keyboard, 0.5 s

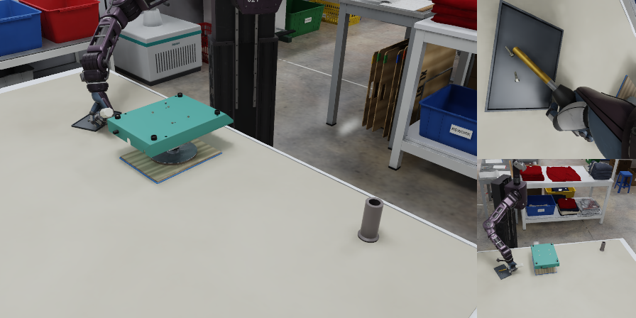R -456 682 1326, -46 69 -56, 73 65 22, 0, tips 29 53 86, 17 31 58, 5 30 58, -8 26 54, -18 25 52. Base. Camera 705, 0 51 86, 100 -1 0

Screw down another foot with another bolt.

> a22 r4 s15 e9
